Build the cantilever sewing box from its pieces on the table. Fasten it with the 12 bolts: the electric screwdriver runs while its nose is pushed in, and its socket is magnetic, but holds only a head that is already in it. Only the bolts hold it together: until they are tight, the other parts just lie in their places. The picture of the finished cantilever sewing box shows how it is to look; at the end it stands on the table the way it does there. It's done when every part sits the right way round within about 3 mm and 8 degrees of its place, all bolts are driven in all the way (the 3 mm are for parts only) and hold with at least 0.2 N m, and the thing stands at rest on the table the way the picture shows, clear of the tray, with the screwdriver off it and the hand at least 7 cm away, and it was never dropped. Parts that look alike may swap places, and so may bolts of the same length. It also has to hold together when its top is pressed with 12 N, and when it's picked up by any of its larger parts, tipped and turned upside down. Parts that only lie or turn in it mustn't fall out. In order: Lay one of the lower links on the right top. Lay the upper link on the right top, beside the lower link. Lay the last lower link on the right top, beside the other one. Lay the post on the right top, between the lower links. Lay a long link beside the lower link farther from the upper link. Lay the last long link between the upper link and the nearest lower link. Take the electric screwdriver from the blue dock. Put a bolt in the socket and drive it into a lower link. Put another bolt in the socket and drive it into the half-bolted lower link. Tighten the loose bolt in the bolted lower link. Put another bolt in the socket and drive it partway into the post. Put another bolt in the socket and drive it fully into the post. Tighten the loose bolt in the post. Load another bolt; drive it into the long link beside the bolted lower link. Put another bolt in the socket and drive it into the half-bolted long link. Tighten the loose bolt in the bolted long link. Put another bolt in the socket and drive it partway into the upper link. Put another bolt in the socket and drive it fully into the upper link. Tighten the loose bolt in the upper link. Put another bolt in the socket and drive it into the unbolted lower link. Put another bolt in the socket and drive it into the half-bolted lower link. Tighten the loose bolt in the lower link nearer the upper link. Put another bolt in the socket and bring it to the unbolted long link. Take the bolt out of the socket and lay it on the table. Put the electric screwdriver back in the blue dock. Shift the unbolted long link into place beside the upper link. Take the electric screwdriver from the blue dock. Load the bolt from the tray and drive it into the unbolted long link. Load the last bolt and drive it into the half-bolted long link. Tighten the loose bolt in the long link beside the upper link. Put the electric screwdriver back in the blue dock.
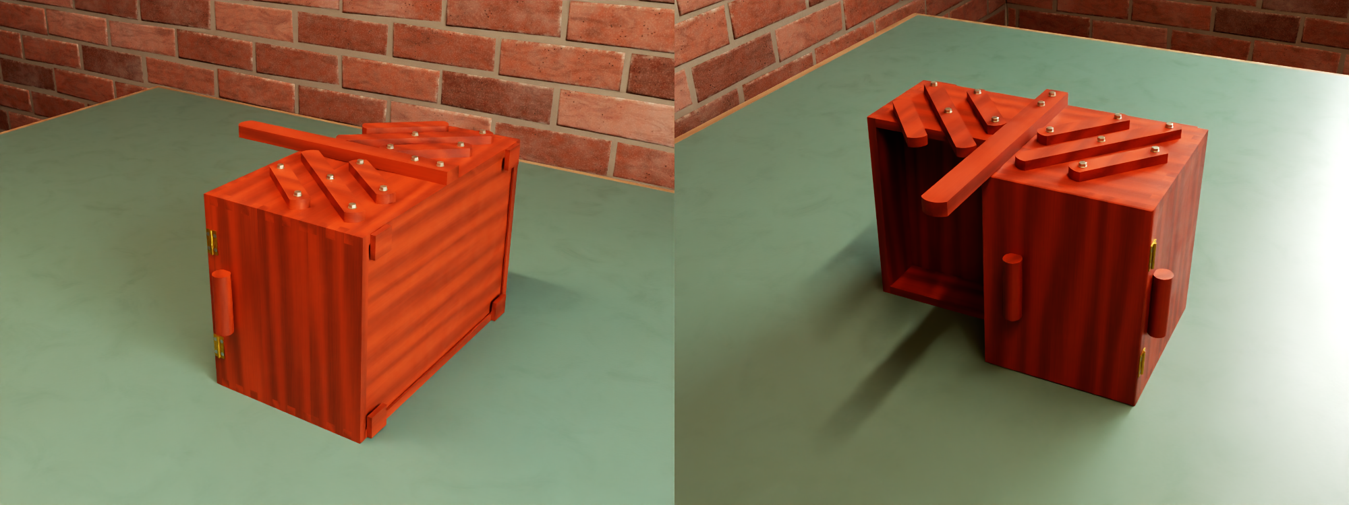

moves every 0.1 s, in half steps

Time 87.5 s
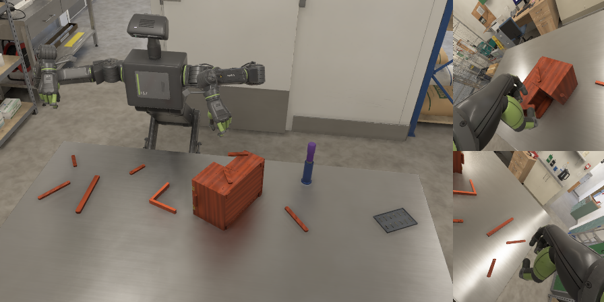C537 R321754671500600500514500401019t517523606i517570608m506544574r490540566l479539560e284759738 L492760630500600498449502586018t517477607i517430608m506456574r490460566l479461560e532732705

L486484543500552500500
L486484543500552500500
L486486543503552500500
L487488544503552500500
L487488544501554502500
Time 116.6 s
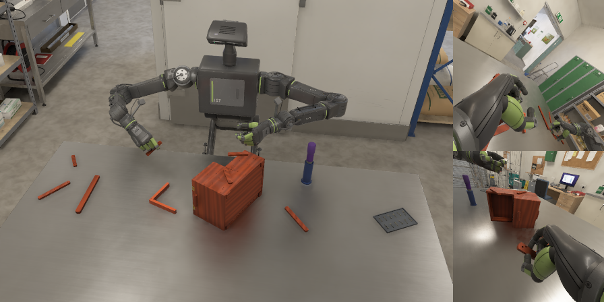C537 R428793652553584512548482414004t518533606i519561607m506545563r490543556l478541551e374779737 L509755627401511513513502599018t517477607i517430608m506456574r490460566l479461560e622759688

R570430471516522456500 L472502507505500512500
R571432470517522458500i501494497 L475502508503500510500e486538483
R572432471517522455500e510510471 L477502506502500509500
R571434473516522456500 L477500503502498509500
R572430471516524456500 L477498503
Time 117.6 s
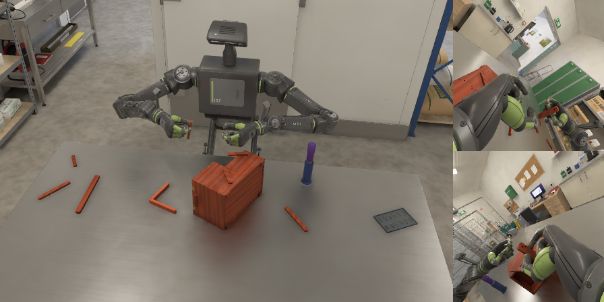C537 R469755634599516495496493400004t518533606i519561607m506545563r490543556l478541551e381784717 L496756629401500513513500599018t517477607i517430608m506456574r490460566l479461560e613776679

R574448480513518466500 L481498505
R573460484510514474500 L481498505
R565476491506508482500 L481498505
R553488495 L483498504
R539496497500504497500 L488498505
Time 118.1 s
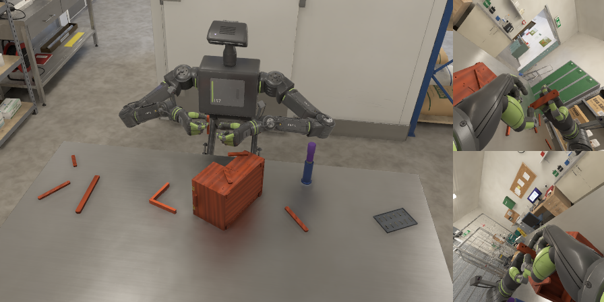C537 R485747631599500488488500401004t518533606i519561607m506545563r490543556l478541551e390787704 L491756630401500513513500599018t517477607i517430608m506456574r490460566l479461560e608779676

R524498498 L493498504
R511498501
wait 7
R501498502
hold
hold
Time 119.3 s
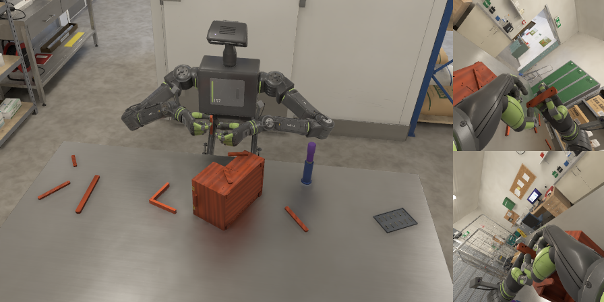C537 R489747630599499487487500401004t518533606i519561607m506545563r490543556l478541551e394789701 L490756630401500513513500599018t517477607i517430608m506456574r490460566l479461560e607780676

hold
R500498503
hold
Rt501505498
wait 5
Rt500505498
L497498503
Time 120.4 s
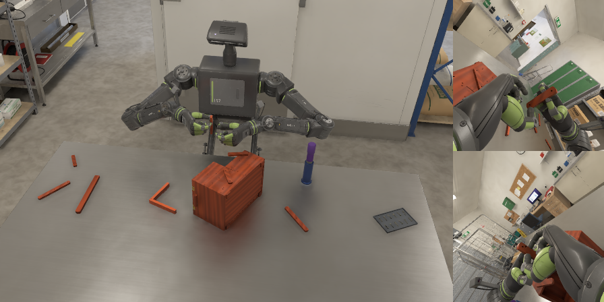C537 R489747630599499487487500401004t518533606i519561607m506545563r490543556l478541551e394789701 L490756630401500513513500599018t517477607i517430608m506456574r490460566l479461560e607780676

L494498502
L491498502
L490500503
L485500504
L483500504
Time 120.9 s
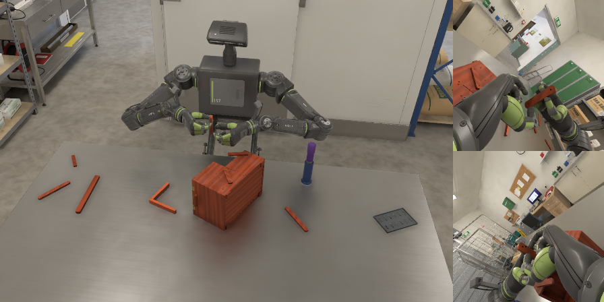C537 R489747630599499487487500401004t518533606i519561607m506545563r490543556l478541551e394789701 L488756630401500513513500599018t517477607i517430608m506456574r490460566l479461560e605782674

L484500503500500497500
L485498504
L488498505
L491500502
L494498502
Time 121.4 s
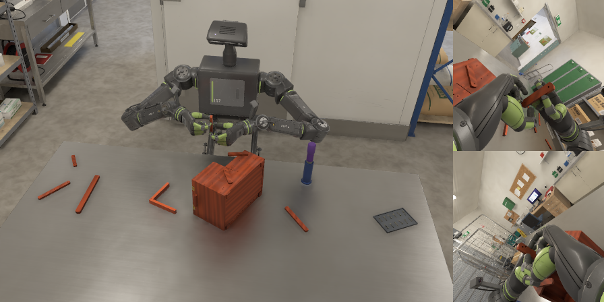C537 R488747630599499487487500401004t518533606i519561607m506545563r490543556l478541551e394789701 L484757630401501513513499599018t517477607i517430608m506456574r490460566l479461560e602783672

hold
hold
Lt500495500i500504500
Lt500498499i500502499m500500499
L501498502t500495498i500504498m500500497r500500498l500499498
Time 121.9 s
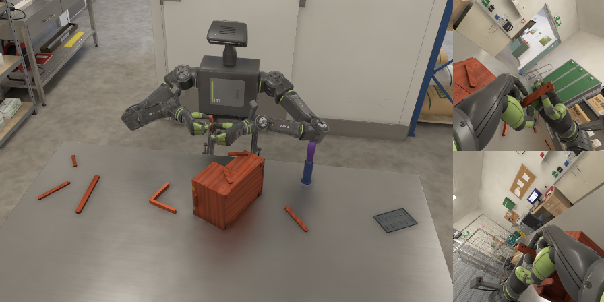C537 R488747630599499487487500401004t518533606i519561607m506545563r490543556l478541551e394789701 L484757631401501513513499599014t517474606i517433607m506456574r490460566l479461559e601783672

Lt500494498i501506498r500500497l501500497
Lm500500497l501500497
Lm500500497r500500497l501500498
Li500501500m500500497r500500497l500500498
Ri501494496 Lt501498500i500502500m500500497l500500498
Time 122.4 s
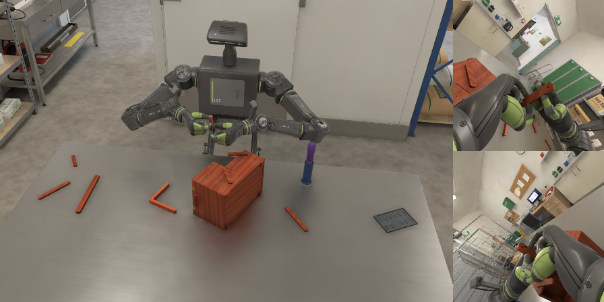C537 R488747630599499487487500401004t517533606i519561607m506545563r490543556l478541551e394789701 L484757630401501513513499599006t517468605i518438606m507456569r490460561l479461555e601783672

Lm500500497r500500497l500500498
Lt501496499i501504499m500500497l500500498
Lt501495499i501505499m500500497r500499497l500499498
Lt500495499m500500497l500499498
Lr500499498
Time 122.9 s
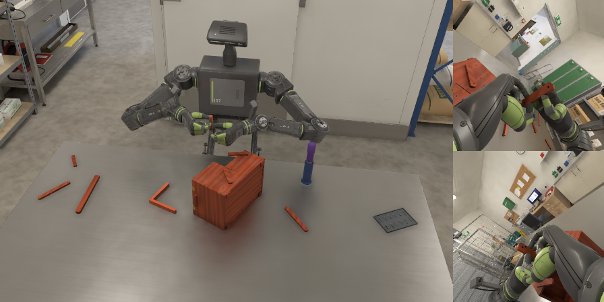C537 R488747630599499487487500401004t517533606i519561607m506545563r490543556l478541551e394789701 L484757630401501513513499599004t518467606i518439607m507456564r490459558l479460552e601783672

Lt500494498i500505498m500499498r500499498l500499499
Li501506498
Lr499499499l500499499
Lr499499499
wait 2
Lr500499500
hold
Rt501504499i500495498
Rt501503499i500496498
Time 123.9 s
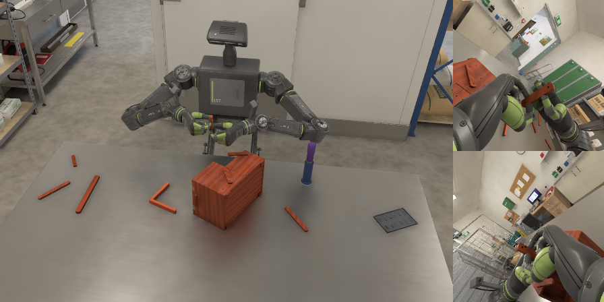C537 R488747630599499487487500401005t517533606i519561607m506545563r490543556l478541551e394789701 L484757630401501513513499599005t517467606i519439608m507455563r490457556l479458551e601783672

Rt500502500i500498499
Rt500501500i501500500
Rt500498500i500502500
Rt500496500i500504500
Rt499492500i499508500m500499502r500499502l500499501
